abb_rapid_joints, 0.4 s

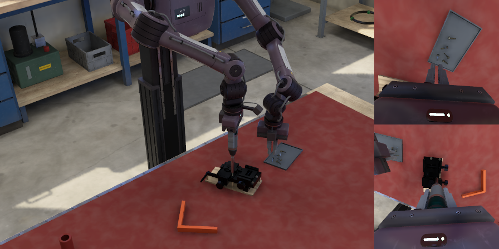R joints 96 19 -124 86 -58 7 -58, 504 -107 202, 1 0 -100, 58 -82 1, 34. L joints 40 14 -55 56 -70 -47 55, 497 93 57, 0 0 -100, 79 62 0, 8. Torso joints 876. Base. Camera 1619 -1061 1263, -68 47 -56, 59 80 -5
T_ROB_R: MoveAbsJ [95.7,19.5,-123.9,85.8,-58.2,6.8,-58.1], vmax, fine, tool0;
T_ROB_R: g_MoveTo 33.8;
T_ROB_L: MoveAbsJ [40.4,14.1,-54.8,55.9,-69.8,-47.2,55.1], vmax, fine, tool0;
T_ROB_L: g_MoveTo 7.5;
Set_torso [875.6];
Set_base [0.0,0.0,0.0];

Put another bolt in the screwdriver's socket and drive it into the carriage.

T_ROB_R: MoveAbsJ [95.3,19.7,-124.0,86.0,-57.7,6.5,-58.1], vmax, fine, tool0;
T_ROB_R: g_MoveTo 0.0;
T_ROB_L: MoveAbsJ [40.4,14.1,-54.7,56.1,-69.9,-47.3,55.3], vmax, fine, tool0;
T_ROB_L: g_MoveTo 8.8;
Set_base [0.0,-0.1,0.0];
